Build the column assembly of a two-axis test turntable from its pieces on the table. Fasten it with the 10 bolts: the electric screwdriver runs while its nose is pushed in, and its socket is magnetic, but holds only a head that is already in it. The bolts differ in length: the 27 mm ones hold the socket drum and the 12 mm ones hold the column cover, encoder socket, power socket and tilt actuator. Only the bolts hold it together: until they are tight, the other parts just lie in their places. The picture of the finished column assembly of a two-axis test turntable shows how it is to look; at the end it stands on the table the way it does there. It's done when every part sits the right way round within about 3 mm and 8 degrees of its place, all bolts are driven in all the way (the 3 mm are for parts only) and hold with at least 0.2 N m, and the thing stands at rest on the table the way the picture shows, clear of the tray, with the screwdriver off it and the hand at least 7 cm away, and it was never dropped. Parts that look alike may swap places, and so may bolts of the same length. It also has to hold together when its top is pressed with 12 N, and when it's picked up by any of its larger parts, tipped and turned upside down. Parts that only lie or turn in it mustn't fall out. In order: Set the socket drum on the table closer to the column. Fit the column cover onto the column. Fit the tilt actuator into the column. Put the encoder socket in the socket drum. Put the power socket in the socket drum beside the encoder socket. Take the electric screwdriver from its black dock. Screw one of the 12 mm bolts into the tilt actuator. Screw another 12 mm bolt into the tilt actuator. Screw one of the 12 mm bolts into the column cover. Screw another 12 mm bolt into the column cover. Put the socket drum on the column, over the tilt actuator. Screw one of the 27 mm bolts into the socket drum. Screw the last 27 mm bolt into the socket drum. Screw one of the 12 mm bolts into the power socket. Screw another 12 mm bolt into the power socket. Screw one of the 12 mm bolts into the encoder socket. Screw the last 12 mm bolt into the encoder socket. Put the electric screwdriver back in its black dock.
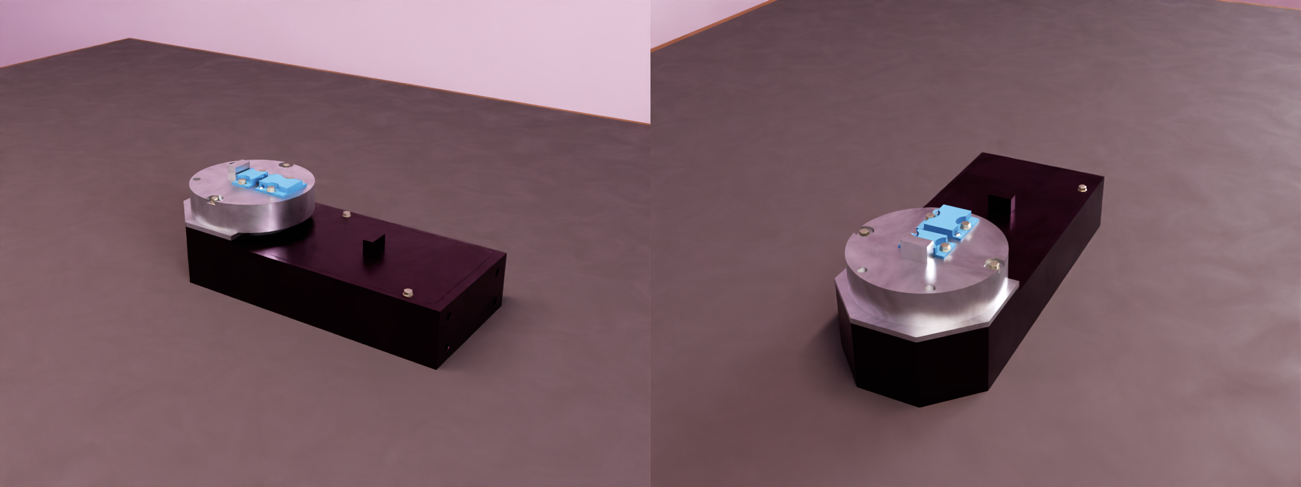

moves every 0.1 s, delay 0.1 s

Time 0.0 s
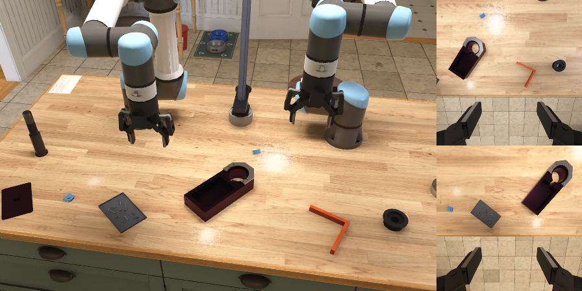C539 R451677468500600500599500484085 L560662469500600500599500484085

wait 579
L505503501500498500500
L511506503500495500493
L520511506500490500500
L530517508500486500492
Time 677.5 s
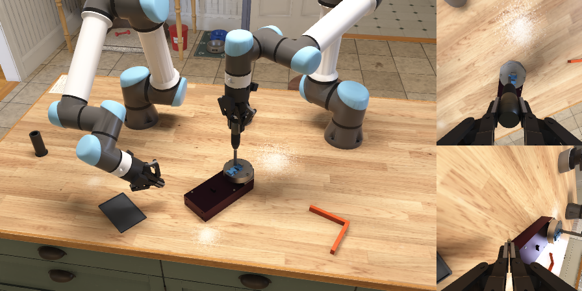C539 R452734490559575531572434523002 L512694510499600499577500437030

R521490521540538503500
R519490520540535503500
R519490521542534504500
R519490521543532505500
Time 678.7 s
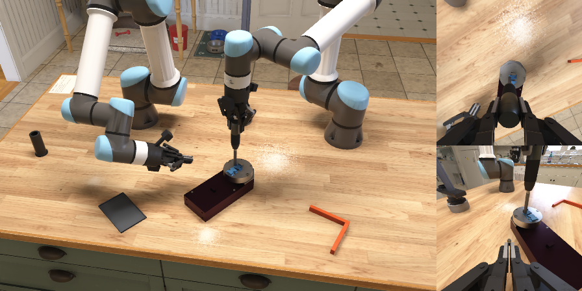C539 R473727509584545532536500407002 L512695510500600499578500437030

L501506501
L501506501
L501506501
L502505501
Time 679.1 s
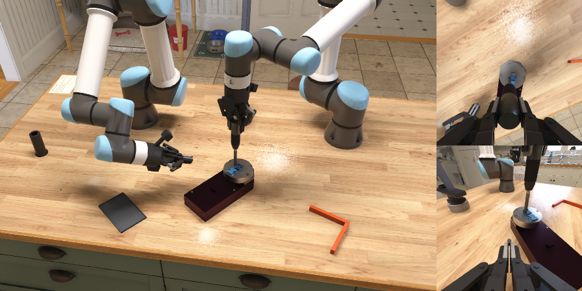C539 R473727509584545532536500407002 L512695510499600500578500437030

L501504501
hold
hold
L500504501
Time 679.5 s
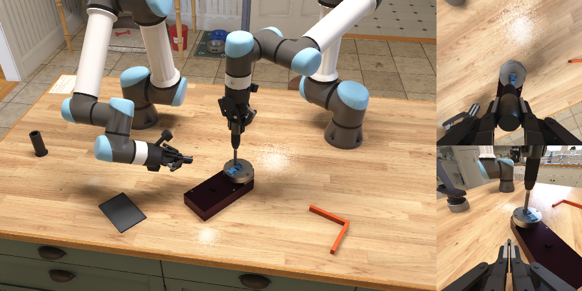C539 R473727509584545532536500407002 L513695510499600499578500437030

hold
hold
L500504501
hold
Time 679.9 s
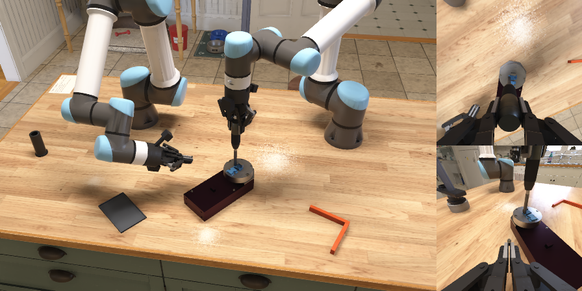C539 R473727509584545532536500407002 L513696510500600499577500437030

hold
hold
hold
hold
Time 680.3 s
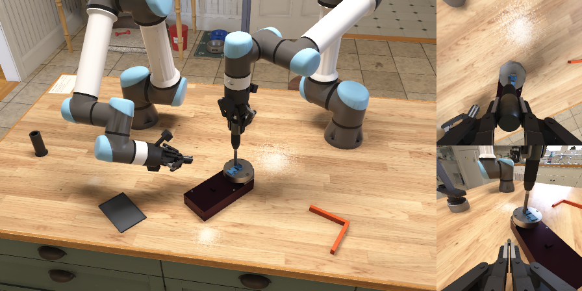C539 R473727509584545532536500407002 L513696510500600499577499437030

hold
hold
hold
hold
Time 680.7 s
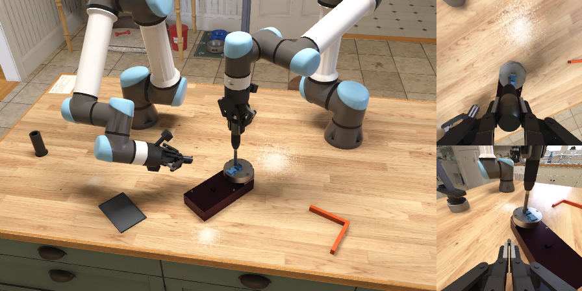C539 R473727509584545532536500407002 L513696510500600499577499437030

hold
hold
hold
hold
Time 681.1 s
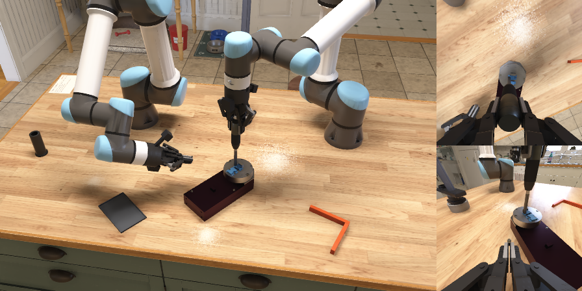C539 R473727509584545532536500407002 L513696510500600499577499437030

hold
hold
hold
hold
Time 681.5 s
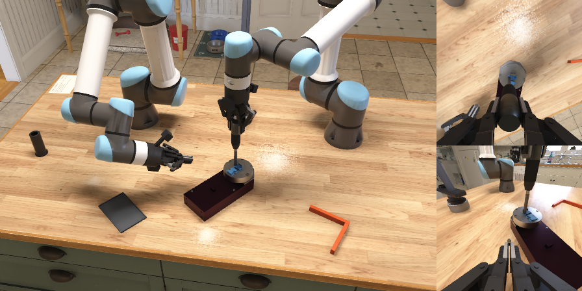C539 R473727509584545532536500407002 L513696510500600499577499437030

hold
hold
hold
hold
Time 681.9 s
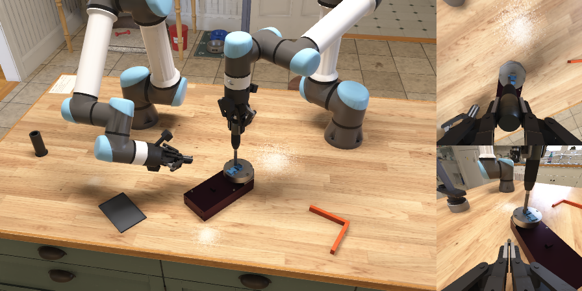C539 R473727509584545532536500407002 L513696510500600499577499437030

hold
hold
hold
hold
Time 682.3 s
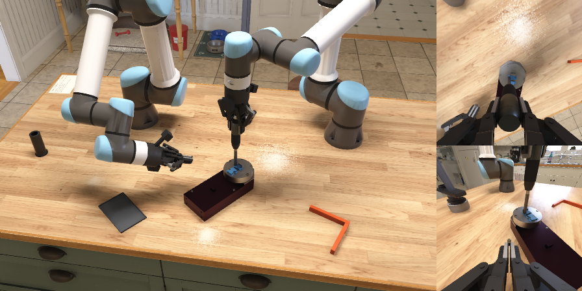C539 R473727509584545532536500407002 L513696510500600499577499437030

hold
hold
hold
hold
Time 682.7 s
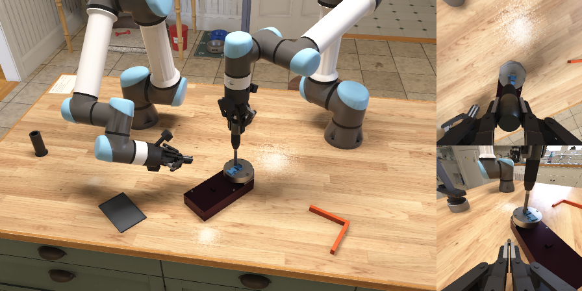C539 R473727509584545532536500407002 L513696510500600499577499437030

hold
hold
hold
hold
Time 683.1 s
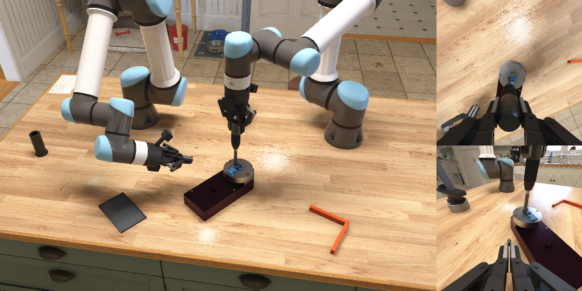C539 R473727509584545532536500407002 L513696510500600499577499437030

hold
hold
hold
hold
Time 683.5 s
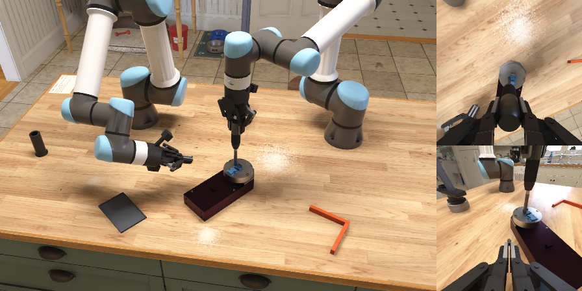C539 R473727509584545532536500407002 L513696510500600499577499437030

hold
hold
hold
hold
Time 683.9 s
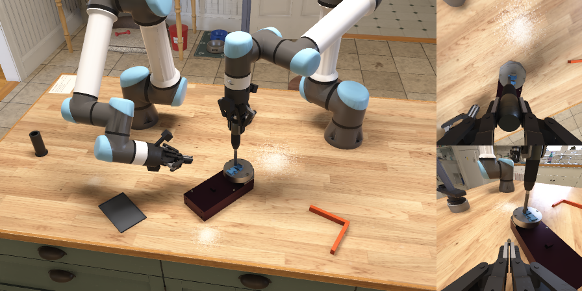C539 R473727509584545532536500407002 L513696510500600499577499437030

hold
hold
hold
hold
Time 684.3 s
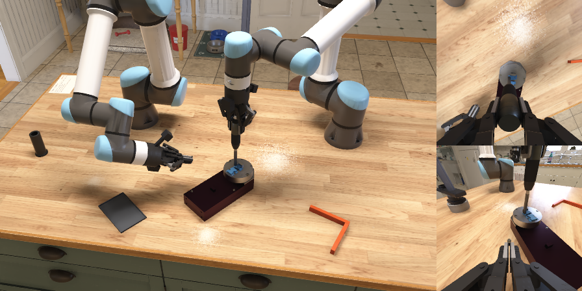C539 R473727509584545532536500407002 L513696510500600499577499437030

hold
hold
hold
hold
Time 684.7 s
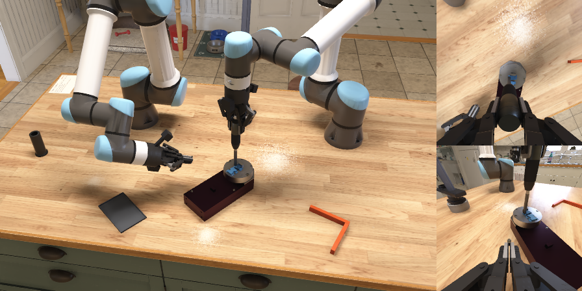C539 R473727509584545532536500407002 L513696510500600499577499437030

hold
L501504501
hold
hold
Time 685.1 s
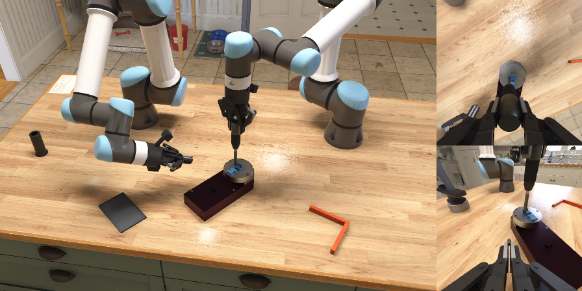C539 R473727509584545532536500407002 L513696510500600499577500437030

hold
hold
hold
hold
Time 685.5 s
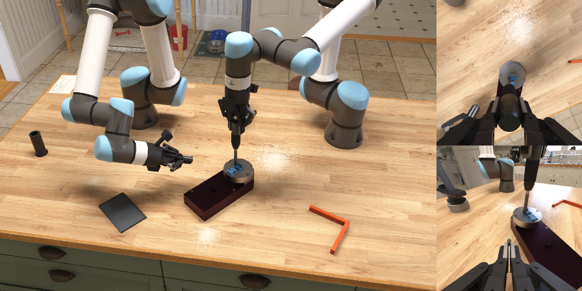C539 R473727509584545532536500407002 L513696510500600499577500437030

hold
hold
hold
hold
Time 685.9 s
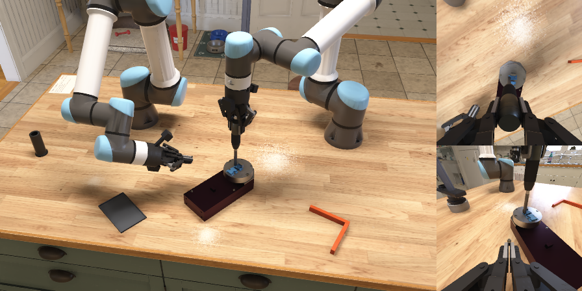C539 R473727509584545532536500407002 L513696510500600499577500437030

hold
hold
L500503500
hold
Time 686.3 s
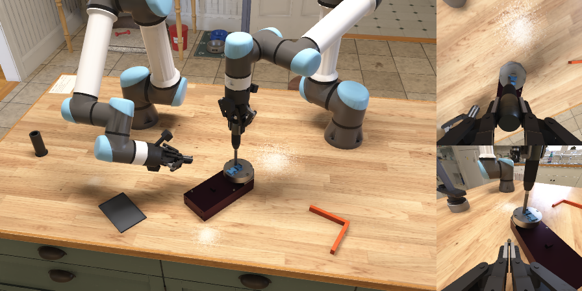C539 R473727509584545532536500407002 L513696510500600500578500437030

hold
hold
hold
hold
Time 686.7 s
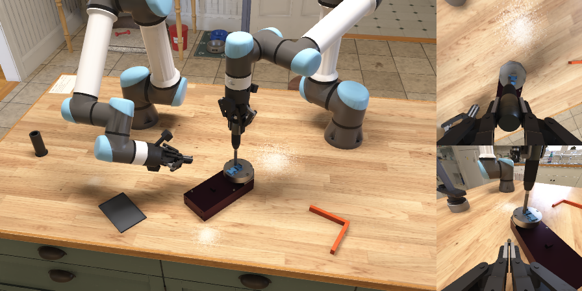C539 R473727509584545532536500407002 L513696510500600500578500438030

hold
hold
hold
hold
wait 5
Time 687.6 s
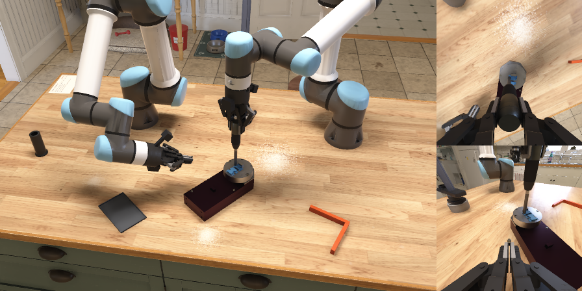C539 R473727509584545532536500407002 L513696510500600499577500437030

hold
hold
hold
hold
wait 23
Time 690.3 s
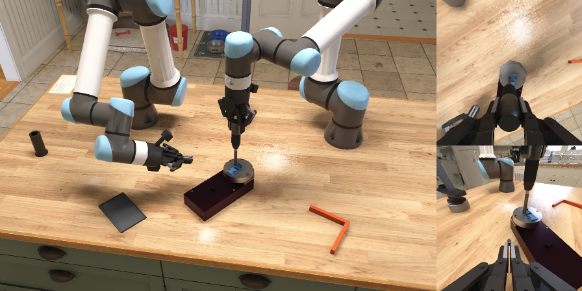C539 R473727509584545532536500407002 L513696510500600499577500437030

hold
hold
hold
hold
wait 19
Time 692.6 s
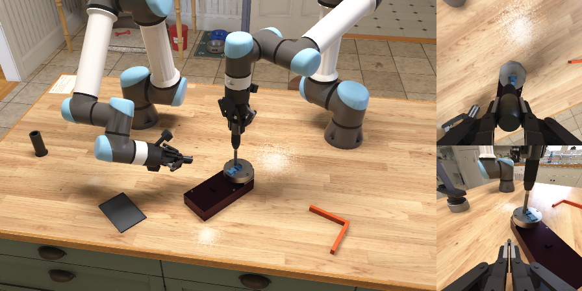C539 R473727509584545532536500407002 L513696510500600500577500437030

hold
hold
hold
hold
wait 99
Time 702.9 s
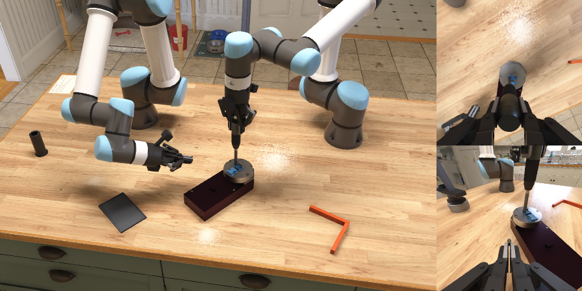C539 R473727509584545532536500407002 L513696510500600500577500437030

hold
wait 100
L500502500
L500499500
L500497500
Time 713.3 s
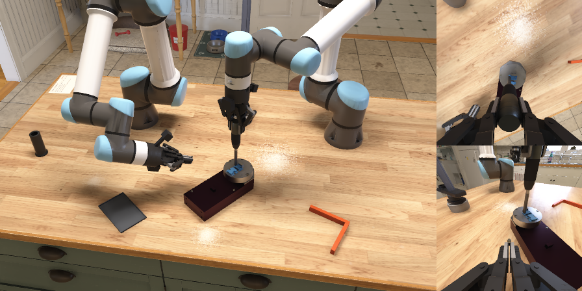C539 R473727509584545532536500407002 L513695510500600500577500437030

L500497500
L500496500
hold
hold
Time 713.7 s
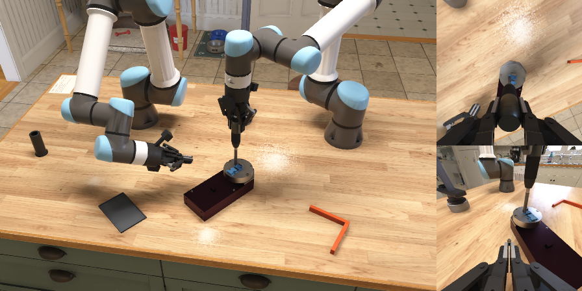C539 R473727509584545532536500407002 L513694510500600500577500437030

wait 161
L500500500
hold
L500500500
L500500500
L500501500
L500501501
hold
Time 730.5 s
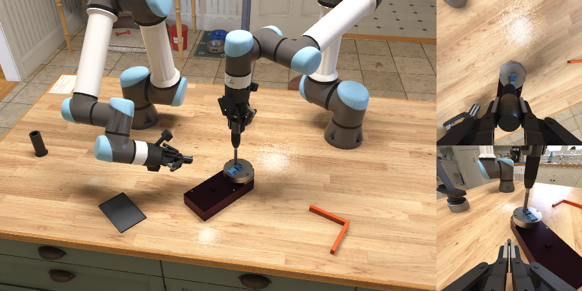C539 R473727509584545532536500407002 L513695510500600500577500437030

L499500500
hold
hold
L500501500
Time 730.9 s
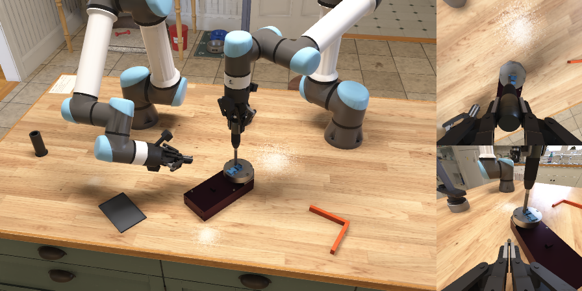C539 R473727509584545532536500407002 L512695510500600500577499437030

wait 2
L500502500
hold
L500503500
hold
L500503500
L500503500
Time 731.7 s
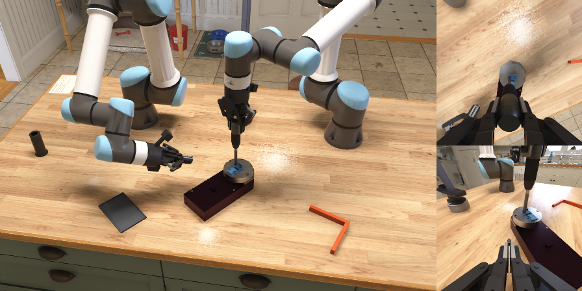C539 R473727509584545532536500407002 L513695510500600500577500437030

hold
hold
hold
hold
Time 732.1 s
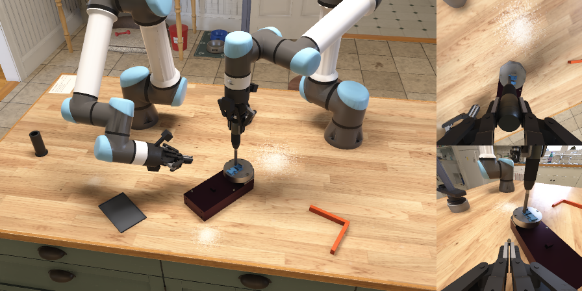C539 R473727509584545532536500407002 L513695510500600500577500437030

hold
hold
L500503500
hold
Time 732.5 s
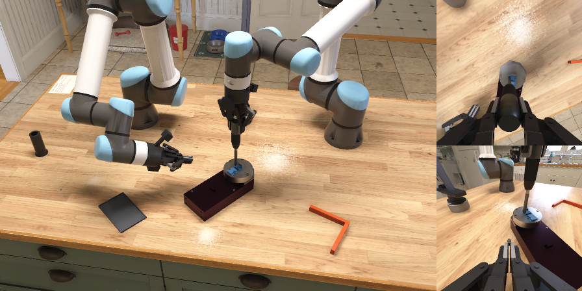C539 R473727509584545532536500407002 L513695510500600500577500437030

hold
hold
hold
hold
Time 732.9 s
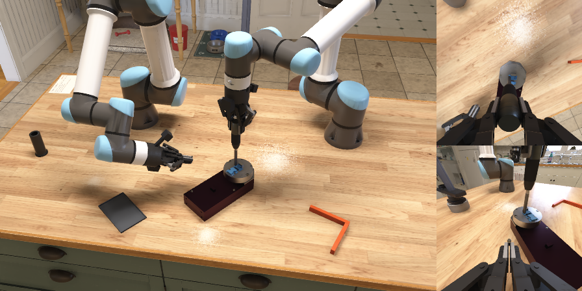C539 R473727509584545532536500407002 L513696510500600500577500437030

L500503500
hold
L500504500
hold
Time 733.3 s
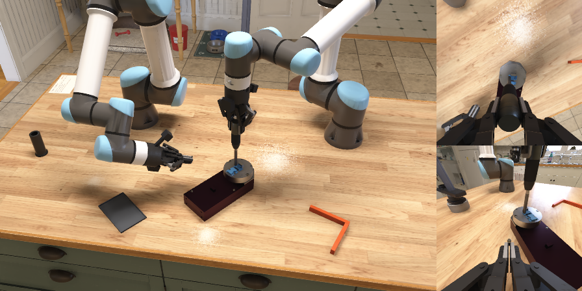C539 R473727509584545532536500407002 L513696510500600500578500437030

hold
hold
hold
hold
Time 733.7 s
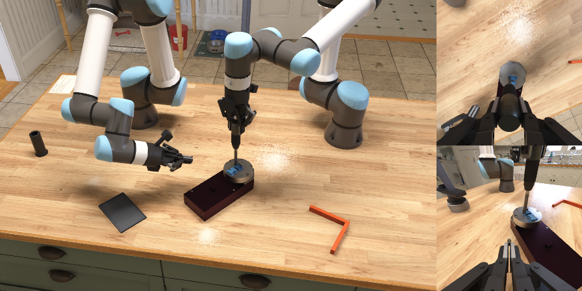C539 R473727509584545532536500407002 L513696510500600500578500437030

hold
hold
hold
hold
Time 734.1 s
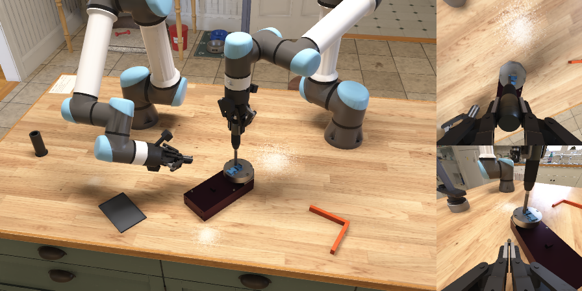C539 R473727509584545532536500407002 L513696510500600500578500437030

L500502500
hold
hold
hold
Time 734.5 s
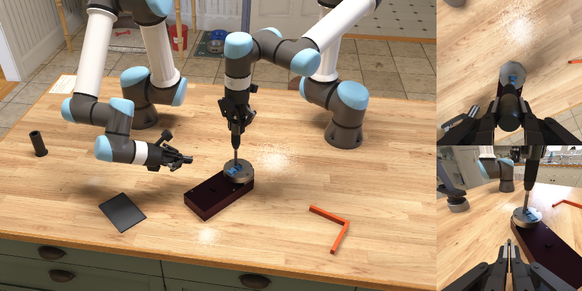C539 R473727509584545532536500407002 L513696510500600500578500437030

hold
hold
hold
hold
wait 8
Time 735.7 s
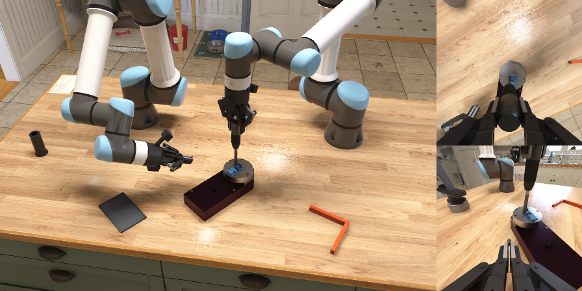C539 R473727509584545532536500407002 L513696510500600500577500437030

hold
hold
hold
hold
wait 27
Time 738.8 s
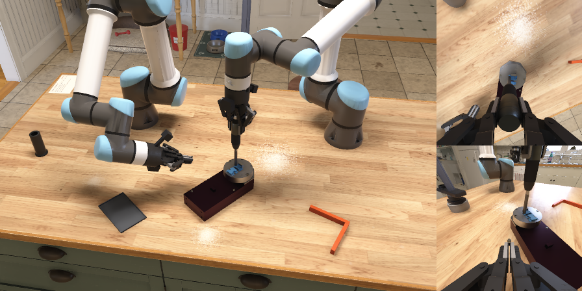C539 R473727509584545532536500407002 L513696510500600500577500437030

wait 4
L500503500
hold
L500503499
hold
L500503500
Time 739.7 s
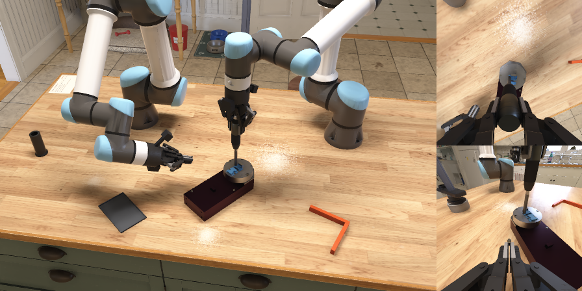C539 R473727509584545532536500407002 L513696510500600500577500437030

hold
hold
L500504500
hold
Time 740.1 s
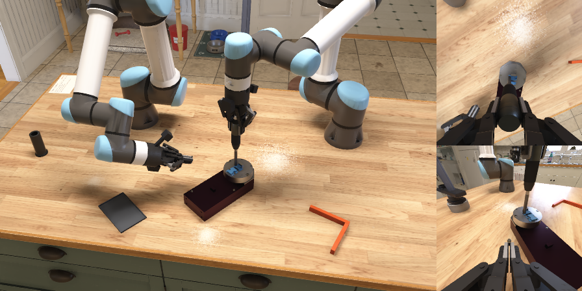C539 R473727509584545532536500407002 L513696510500600500578500437030

hold
hold
hold
hold
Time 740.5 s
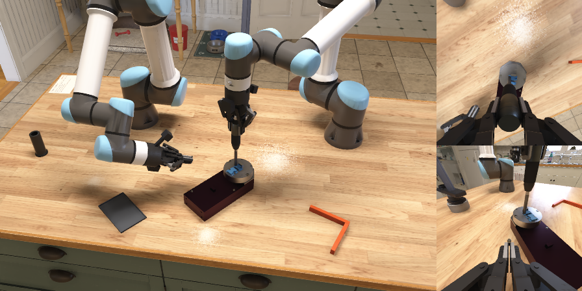C539 R473727509584545532536500407002 L513696510500600500578500437030

hold
hold
hold
L500503500
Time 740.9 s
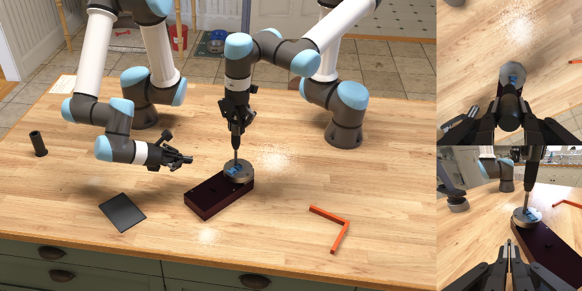C539 R473727509584545532536500407002 L513697510500600500578500437030

hold
hold
hold
hold
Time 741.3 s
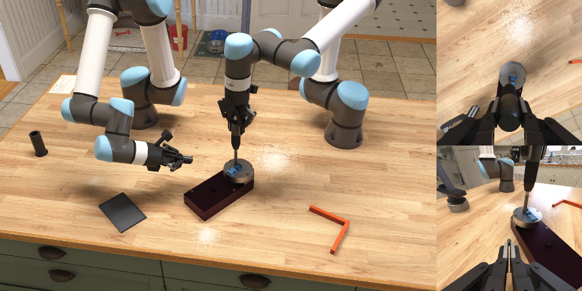C539 R473727509584545532536500407002 L513697510500600500578500437030

hold
hold
L499503500
hold
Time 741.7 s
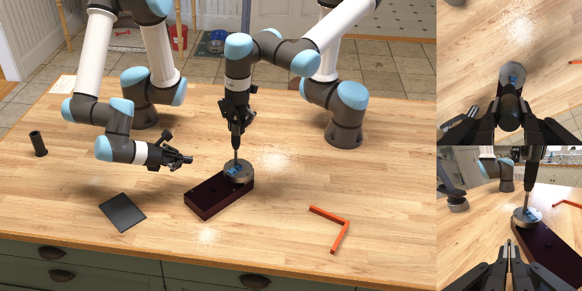C539 R473727509584545532536500407002 L513697510500600500578500438030

hold
hold
hold
hold
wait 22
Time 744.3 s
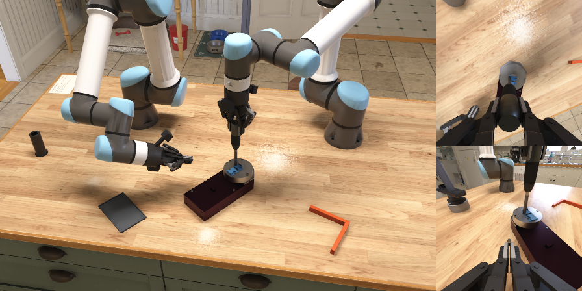C539 R473727509584545532536500407002 L512697510501600500578500437030

hold
hold
hold
hold
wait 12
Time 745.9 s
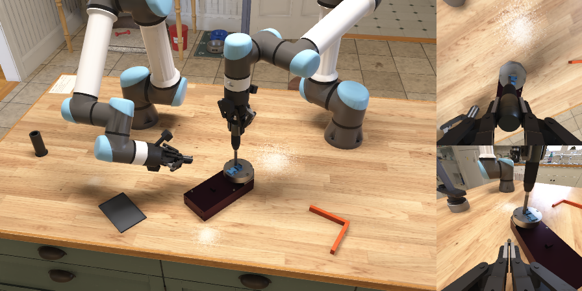C539 R473727509584545532536500407002 L512697510501600500577500437030

hold
hold
hold
hold
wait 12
